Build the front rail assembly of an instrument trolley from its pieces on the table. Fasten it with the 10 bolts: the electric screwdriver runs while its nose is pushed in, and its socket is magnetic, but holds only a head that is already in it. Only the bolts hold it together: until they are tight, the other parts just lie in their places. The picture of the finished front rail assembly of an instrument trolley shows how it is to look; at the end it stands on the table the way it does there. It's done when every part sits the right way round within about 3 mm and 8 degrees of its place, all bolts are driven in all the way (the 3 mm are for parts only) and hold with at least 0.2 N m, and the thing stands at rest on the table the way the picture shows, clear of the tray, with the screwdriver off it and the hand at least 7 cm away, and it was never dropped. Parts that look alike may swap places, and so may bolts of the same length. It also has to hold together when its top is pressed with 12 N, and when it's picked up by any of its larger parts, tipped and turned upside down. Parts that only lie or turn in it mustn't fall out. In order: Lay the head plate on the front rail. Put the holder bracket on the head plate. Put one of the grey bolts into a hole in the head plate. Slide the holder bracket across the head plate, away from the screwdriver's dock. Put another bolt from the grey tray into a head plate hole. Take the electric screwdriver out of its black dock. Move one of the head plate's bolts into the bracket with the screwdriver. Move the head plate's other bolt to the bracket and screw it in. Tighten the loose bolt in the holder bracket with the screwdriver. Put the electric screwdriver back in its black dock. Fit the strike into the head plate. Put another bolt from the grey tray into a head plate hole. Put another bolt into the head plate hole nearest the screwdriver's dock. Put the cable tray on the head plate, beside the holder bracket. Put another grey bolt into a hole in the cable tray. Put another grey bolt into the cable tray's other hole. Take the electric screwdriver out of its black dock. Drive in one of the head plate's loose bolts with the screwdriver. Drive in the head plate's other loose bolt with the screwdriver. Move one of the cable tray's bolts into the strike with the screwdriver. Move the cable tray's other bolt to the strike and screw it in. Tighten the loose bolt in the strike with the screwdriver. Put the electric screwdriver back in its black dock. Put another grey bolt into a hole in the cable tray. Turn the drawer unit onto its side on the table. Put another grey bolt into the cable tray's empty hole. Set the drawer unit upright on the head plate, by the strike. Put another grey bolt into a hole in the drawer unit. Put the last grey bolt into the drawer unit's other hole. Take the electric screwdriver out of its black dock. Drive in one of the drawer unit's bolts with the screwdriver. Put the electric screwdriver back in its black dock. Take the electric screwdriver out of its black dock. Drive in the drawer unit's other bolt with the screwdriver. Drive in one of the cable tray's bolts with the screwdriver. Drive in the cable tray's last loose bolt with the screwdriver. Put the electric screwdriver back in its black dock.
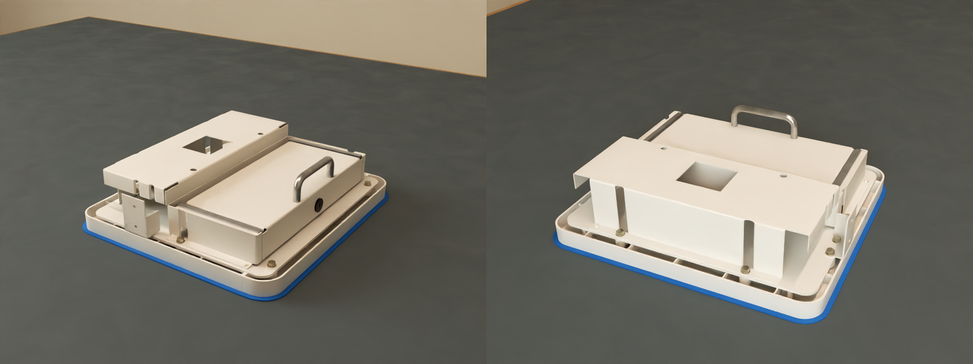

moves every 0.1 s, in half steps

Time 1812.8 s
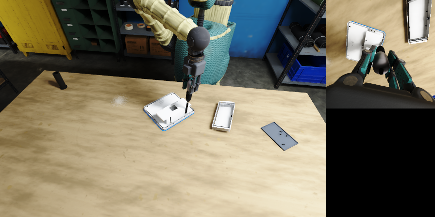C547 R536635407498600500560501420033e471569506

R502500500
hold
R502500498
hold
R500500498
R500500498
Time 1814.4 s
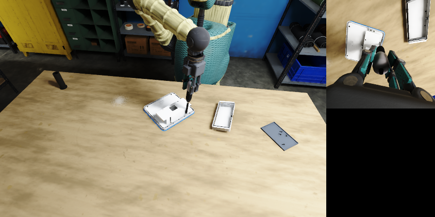C547 R536635406499600500560501420033e471569505

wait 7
R500496500
R500492500
R500490500
R502490500
R502488500
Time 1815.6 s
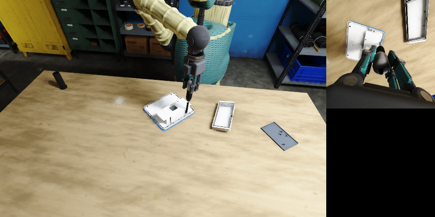C547 R537633405499600500560501420033e471569506

R502484500
R504484500
R510492506
R512498509500500502500
R508498506
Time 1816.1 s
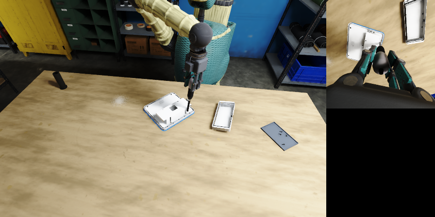C547 R538631407498600500561501420033e472568506

hold
hold
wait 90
R496502498
R490508496
R490512496
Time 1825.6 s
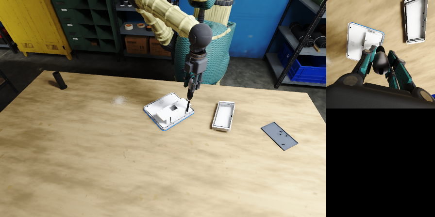C547 R537632406498600500560501420033e472568506

R494514500
R498510504
hold
hold
hold
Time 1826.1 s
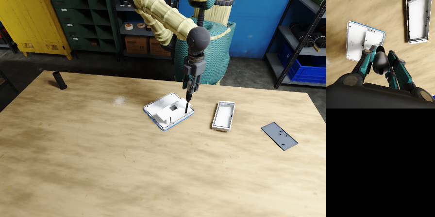C547 R537635406498600500560501420033e471568506

hold
hold
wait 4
R500498500
hold
R500500500
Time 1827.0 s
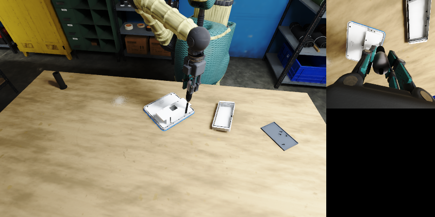C547 R536635406498600500560501420033e471568506

hold
R500500500500496500500
R502498502500484500500
R502498502500472500500
R502498502500466500500e480520489
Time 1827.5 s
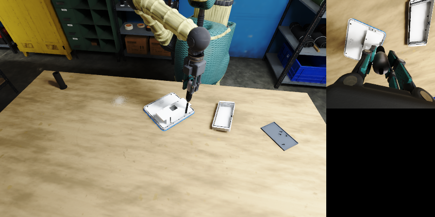C547 R537635406498600500569501428033e470570505

R500500500500464500500
R500500500502466500500
R502498502500466500500
R502498502500464500500
R500498502500464498500
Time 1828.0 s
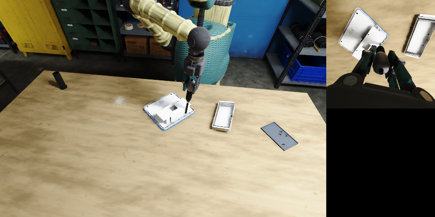C547 R537635407498600500589501455033e465574503

R502498502500466498500
R502500504500466500500
R502500504500466500500
R502498502500468500500e484518489
R500500500500480500500
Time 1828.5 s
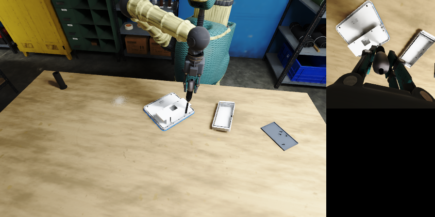C547 R537635407499600499599501485033e461578501

hold
hold
R502498502
hold
R502498500
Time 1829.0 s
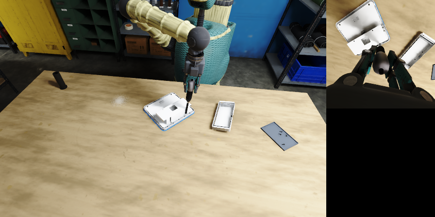C547 R537636407499600499599501488033e461579500

hold
hold
hold
hold
hold
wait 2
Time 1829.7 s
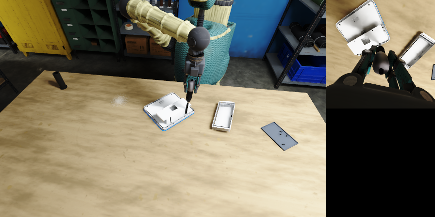C547 R537636407499600499599501488033e461579500

hold
hold
hold
hold
hold
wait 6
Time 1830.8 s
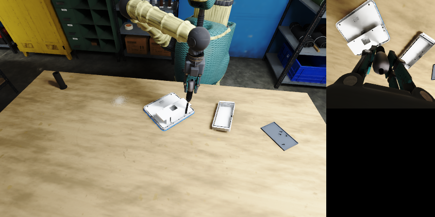C547 R537636407499600499599501488033e461579500

hold
hold
hold
hold
hold
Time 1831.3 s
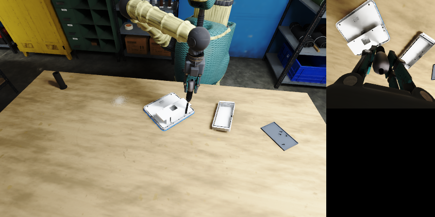C547 R537636407499600499599501488033e461579500

hold
hold
hold
hold
hold
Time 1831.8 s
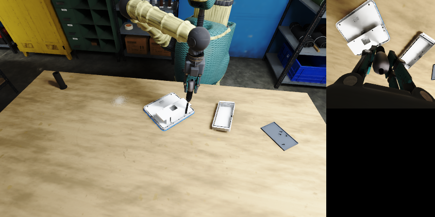C547 R537636407499600499599501488033e461579500

hold
hold
hold
hold
hold
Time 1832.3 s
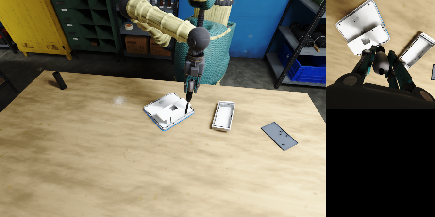C547 R537636407499600499599501488033e461579500

hold
hold
hold
hold
hold
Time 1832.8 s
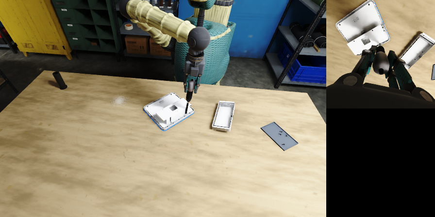C547 R537636407499600499599501488033e461579500

hold
hold
hold
hold
R500494502
R500490502
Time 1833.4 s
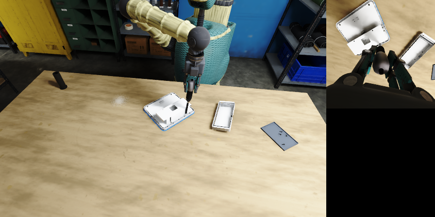C547 R537635407499600499599501488033e461579500

R500488500
R502488500
R502488500
R502486500
R502472498
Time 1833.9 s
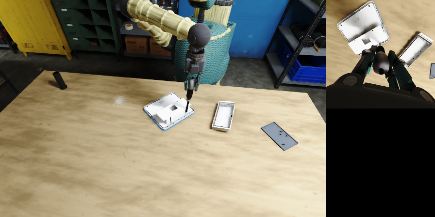C547 R537632407499600499599501488033e462578501

R502456496
R492436504502506502500
R475424513502516504500
R461434522502526504500e499474532
R453462528504532504500
